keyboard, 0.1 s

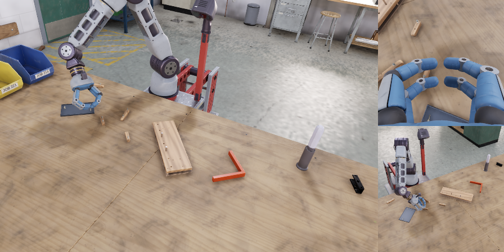R -361 677 988, 41 73 -54, -79 -2 -61, 9, tips 18 -13 130, 18 12 131, -18 13 130, -18 -13 130. Base. Camera 764, 5 59 80, 100 -9 0

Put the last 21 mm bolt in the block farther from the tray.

> a18 f6 w10 i3 e2 j3
